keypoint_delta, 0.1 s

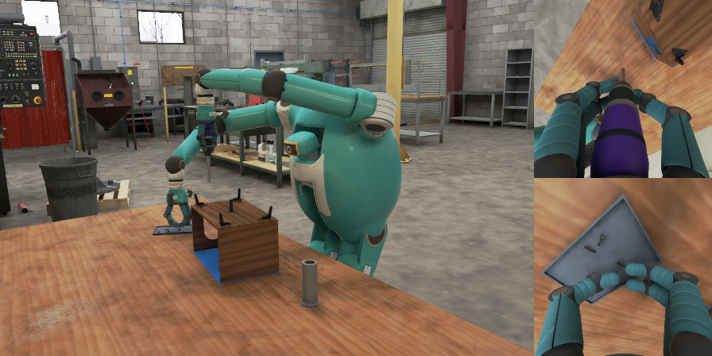R -350 539 1751, 1 100 -10, 88 -5 -48, 7, tips 0 -13 130, 12 11 131, -12 11 131. L -217 229 1676, -3 100 1, -31 0 -95, 21, tips 0 19 144, 12 -20 146, -12 -18 146. Base. Camera 1319, -1 20 98, 100 3 0

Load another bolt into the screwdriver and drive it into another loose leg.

R500509499497500502504500497t500500501i500500500m500500500 L500499500505500514496500486t500471485i500525489m500522490 B500500500
